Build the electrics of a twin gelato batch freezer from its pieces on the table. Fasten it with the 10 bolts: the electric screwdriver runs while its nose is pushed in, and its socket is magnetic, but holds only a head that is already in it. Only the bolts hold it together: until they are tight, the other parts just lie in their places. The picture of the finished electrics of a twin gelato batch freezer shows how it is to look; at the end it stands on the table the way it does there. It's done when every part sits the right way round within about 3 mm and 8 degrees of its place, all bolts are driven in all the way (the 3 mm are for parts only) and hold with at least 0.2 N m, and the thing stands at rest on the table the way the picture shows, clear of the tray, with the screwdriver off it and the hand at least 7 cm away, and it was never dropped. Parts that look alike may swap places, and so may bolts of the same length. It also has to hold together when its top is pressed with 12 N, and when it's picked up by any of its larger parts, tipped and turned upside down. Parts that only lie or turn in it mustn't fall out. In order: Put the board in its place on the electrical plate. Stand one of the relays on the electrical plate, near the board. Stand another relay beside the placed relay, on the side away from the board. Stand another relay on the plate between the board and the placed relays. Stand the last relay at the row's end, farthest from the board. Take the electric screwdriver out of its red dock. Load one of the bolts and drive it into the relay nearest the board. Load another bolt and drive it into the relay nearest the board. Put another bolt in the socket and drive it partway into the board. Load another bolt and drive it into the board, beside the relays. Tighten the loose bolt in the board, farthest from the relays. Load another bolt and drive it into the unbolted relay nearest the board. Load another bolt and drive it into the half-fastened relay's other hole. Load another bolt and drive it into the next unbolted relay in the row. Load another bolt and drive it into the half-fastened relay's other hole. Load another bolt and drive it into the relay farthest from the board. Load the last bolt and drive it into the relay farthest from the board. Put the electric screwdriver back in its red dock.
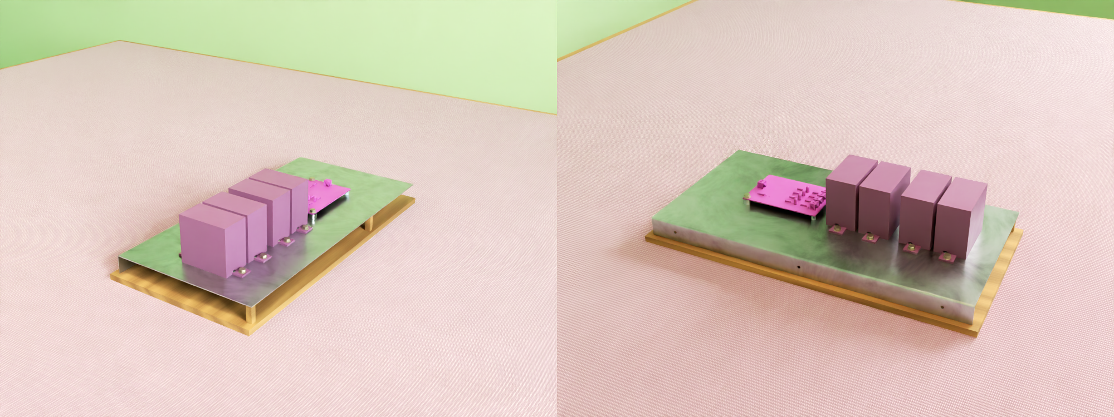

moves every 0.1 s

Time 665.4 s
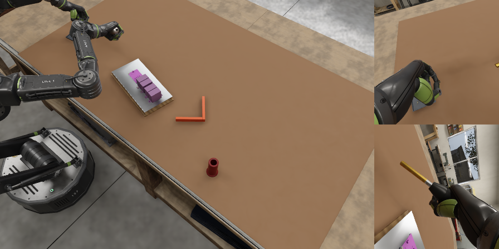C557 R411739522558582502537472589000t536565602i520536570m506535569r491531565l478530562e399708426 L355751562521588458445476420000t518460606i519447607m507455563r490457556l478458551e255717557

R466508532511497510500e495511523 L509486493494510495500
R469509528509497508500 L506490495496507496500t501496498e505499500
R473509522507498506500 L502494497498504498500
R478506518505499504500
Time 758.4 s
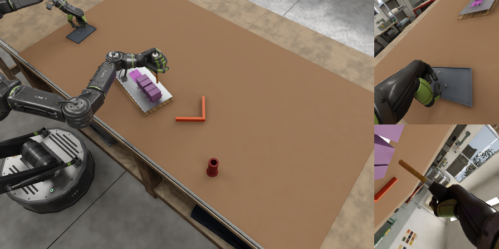C557 R471725462588507453547510588000t535563603i519536570m505535570r491531564l478531561e397706392 L340773584505598480400505497000t517465606i519442608m506457574r491460566l479461559e250725556

L500503497500513500500
Rt498504497i501507486 L500503496500513500500
Rt498505497 L499503496500512500500
L499503497500510500500
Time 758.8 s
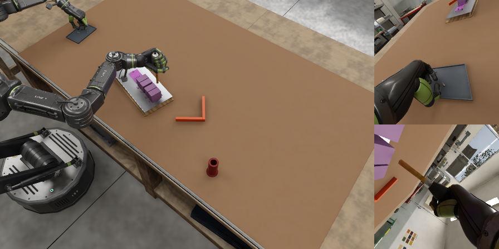C557 R471726462588507453547510588000t535564603i520536570m505535570r491531564l478531561e397706392 L340775583501598479401504516000t517465606i519442608m506457574r491460566l479461559e257724554

Rt498505497 L499503498500508500500
L499502498
Rt498506496 L498502499
L498503500500500500500
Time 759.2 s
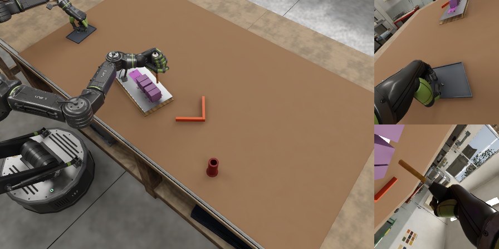C557 R471726462588507453547510588000t535564602i520536570m505535570r491531564l478531561e397706392 L340777582499598479403504523000t517465606i519442608m506457574r491460566l479461559e260724553

Ri502507486 L498502500
L499502499
Rt499504497 L499502499
Rt499502499 L498499499
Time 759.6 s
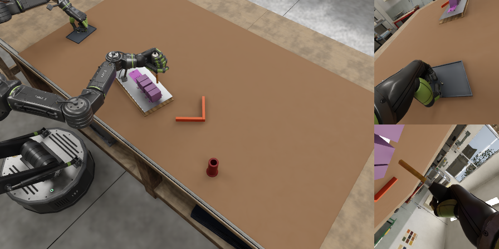C557 R471725462588507453547510588000t535564602i520536570m505535570r491531564l478531561e397706392 L340777582499598479403504523000t517465606i519442608m506457574r491460566l479461559e261725553

Rt499501500
hold
Rt499502499
hold
L499499500
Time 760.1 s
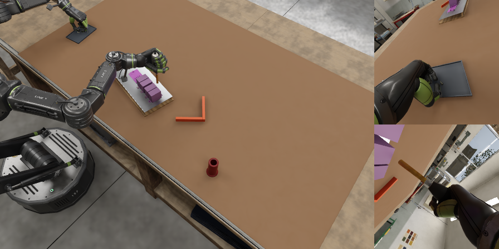C557 R471725462588507453547510588000t535563603i520536570m505535570r491531564l478531561e397706392 L340777582499598479403504523000t517465606i519442608m506457574r491460566l479461559e261725553

Ri501508486m500508489
L498499498t500500501
L497499496
L496499495
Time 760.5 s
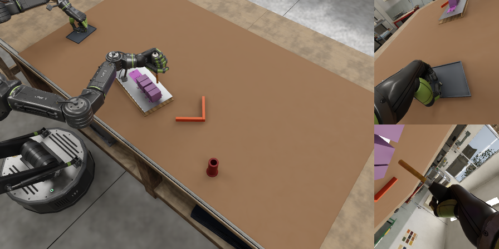C557 R471725462588507453547510588000t535563603i520536570m506535570r491531564l478531561e397706392 L340777582499598479403504523000t517464607i519442608m506457574r491460566l479461559e260725553

L496499495
L497499494
Rm499508488 L498499494
L498499495
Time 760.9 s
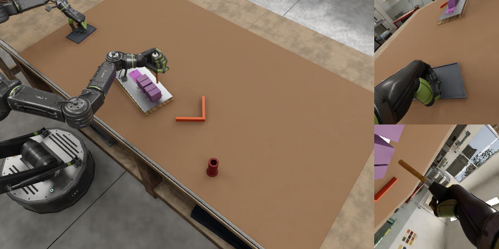C557 R471725462588507453547510588000t535563603i520536570m506535570r491531564l478531561e397706392 L339777579499598479403504523000t517464607i519442608m506457574r491460566l479461559e256726554

Ri500508487r498510490 L499499495
L500499496
L500499497
Rt499503498
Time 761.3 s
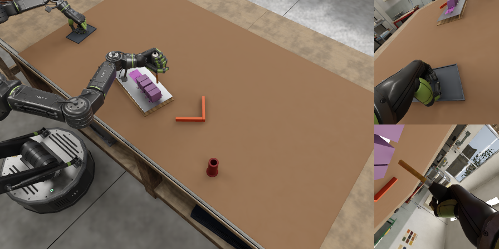C557 R471725462588507453547510588000t535563603i519536570m505535570r491531564l478531561e397706392 L339777578499598479403504523000t517465607i519442608m506457574r491460566l479461559e256727554

Rt499504498 L499500499t501500500
hold
Rm500508488 Lt500500499
Rt498504498i501507486
Rt498505497
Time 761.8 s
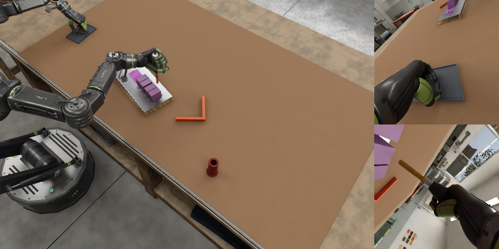C557 R471725462588507453547510588000t535564603i519536570m505535570r491531564l478531561e397706392 L339777578499598479403504523000t518464606i519442608m506457574r491460566l479461559e256727554

L500501499
Rr499511491 L501502499
Rt498505497 Lt500500501
hold
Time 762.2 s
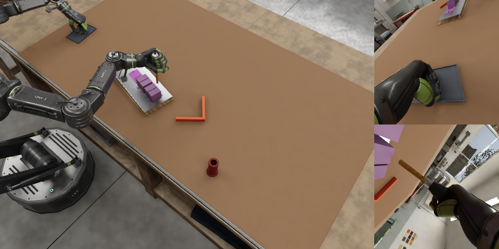C557 R471725462588507453547510588000t535564603i520536570m505535570r491531564l478531561e397706392 L340778578499598479403504523000t518464605i519442608m506457574r491460566l479461559e256727554

Rt498506496i502507486 Lt500498501i500503500
Lt499496501i500505500
Rt499505497
Rt499502499 Li501505500
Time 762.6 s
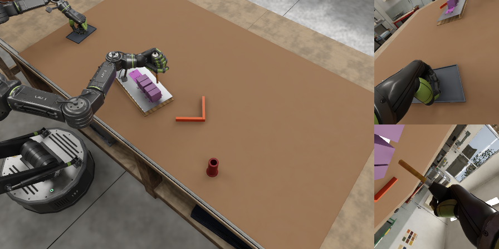C557 R471725462588507453547510588000t535564602i520536570m505535570r491531564l478531561e397706392 L340778578499598479403504523000t518460605i519446608m507457574r491460566l479461559e256727554

Lt500498501
Rt499501499 Lt500502501i500501500
Rt499502499 Lt500500499i500502498r500500499
Lt501497498i501504497m500500497r500500497l500500497
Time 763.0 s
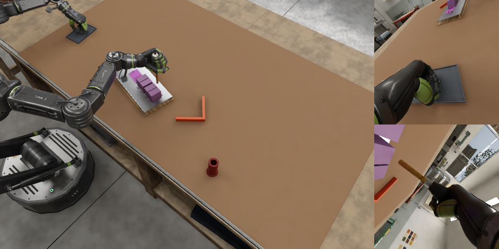C557 R471725462588507453547510588000t535563603i520536570m505535570r491531564l478531561e397706392 L340778578499598479403504523000t518461605i519448608m507457574r491460565l479461559e256727554

hold
Ri501507486 Lm500500497r500500497
Li500504498m500500497r499500497l501499498
Lt500497499m500500497l501499498
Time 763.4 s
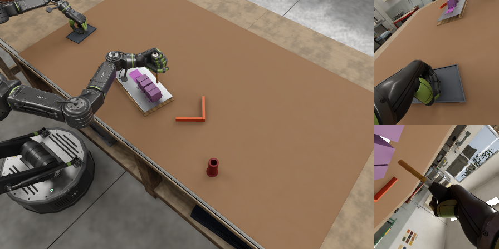C557 R471725462588507453547510588000t535563603i520536570m505535570r491531564l478531561e397706392 L340778578499598479403504523000t518461605i519448608m507457569r490460561l479460555e256727554

Rr499510490 Lm500500497r500500497l501499498
Lm500500497l500500498
R497497501501500501500 Lt501496499m500500497r500499497l500500498
R493497505503499502500 L498499499m500500497l500500498
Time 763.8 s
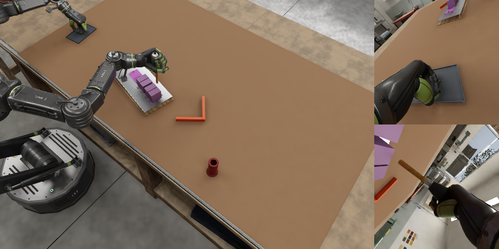C557 R471725462588508453547509588000t535563603i520536570m505535570r491531564l478531561e397706392 L340778578499598479403504523000t518461605i519448608m507457565r490459558l479459553e256727554

R487495511505499505500i500508486 L498495499500499500500r500499498l500499498
R479494518508498508500 L500489498499497500500t501495498i501505497m500499498
R472494523511498510500 L502482496498493500500r500499499
R467497527513497511500 L505478493497489500500m500499499
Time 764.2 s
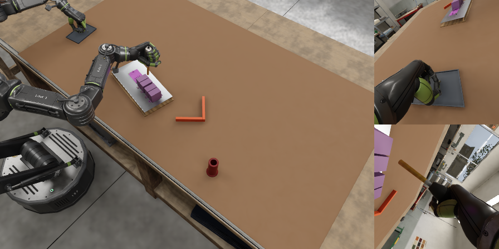C557 R462725471587524458543503590000t535563603i519536570m505535570r491531564l478531561e398706394 L341773576500597477401504516000t518460606i519448608m507456563r490458557l478459551e254726555

R465500530513497512500t499504498r499511491 L507478492495485500500m500499499r499499499
R465503532513497513500 L508480491494483501500r499499499
R465505533514497513500e503500520 L509483491494483502500
R465507533514497512500t498504498i501507486 L509486490494483502500
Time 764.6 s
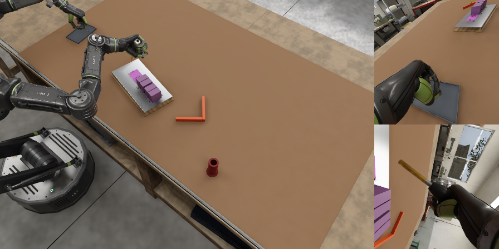C557 R448727483583544467539494592000t535564603i519536570m505535570r491531564l478531561e399706401 L345766573504595470400503494000t518460606i519448608m507455562r490458556l478458551e250724556

R465507534513497512500t498505497 L508487490494482501500r500499500
R465507535512498512500 L507488490494482502500
R465504535513498512500e502504525 L508485490494483503500
R465505534513497512500t498505497 L508484490493483503500e502490504
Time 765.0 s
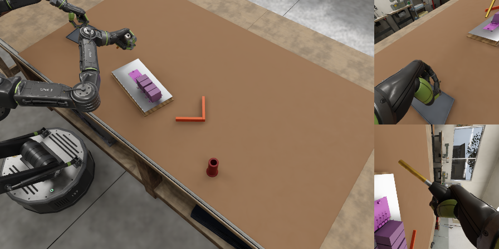C557 R431733500574565482538482591000t535564603i520536570m505535570r491531564l478531561e400708411 L350760568511592463406497466000t518460606i519448608m507455562r490457556l478458551e249722557

R465506533512497511500 L508484490493483503500i501505498
R465506532512497511500t498506497 L509481491493483503500
R466508532512497511500t498506496 L509485489492484504500
R467506533512497511500t499502498i502507486m500508487 L510484489492484504500
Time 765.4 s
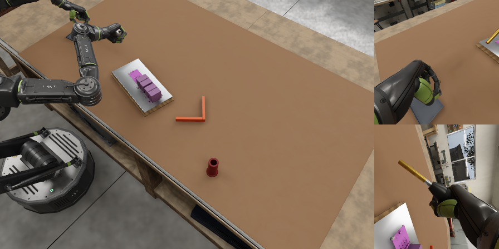C557 R416736515563578498538472588000t535564602i520536570m505535570r491531564l478531561e399712420 L354753563516588456418487444000t518461606i519448608m507455562r490457556l478458551e250717558

R467506534511497510500t500501499 L510484490492484505500
R467507533511498510500 L508485491493485505500
R468508531510498509500e493511525 L506487492494488504500
R470509528508498507500 L504491493495492502500t500495496
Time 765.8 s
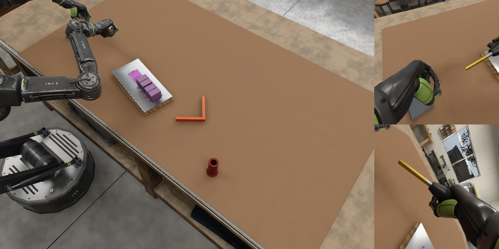C557 R402741530551585512539465585000t536563603i520536570m506535569r491531564l478531561e396717431 L358747560520585451432476431000t518461606i519448608m507455562r490457556l478458551e255713558

R474508524506498505500 L502494497497495501500
R478508518504499504500 L501496498
R483507513503499502500
R488505509m499508488 L499499499
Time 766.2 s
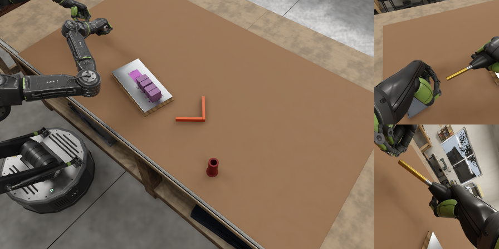C557 R394745538547587517540462584000t536563603i520536570m506535569r491531564l478531561e393722438 L358746559521584450434474430000t518461606i519449608m507455562r490457556l478458551e256713558

R493502505501500501500i501508486 Lt501494497
hold
L499498499
R499498499r499510490l502510490
hold
Lt501493496i501505497m500500501
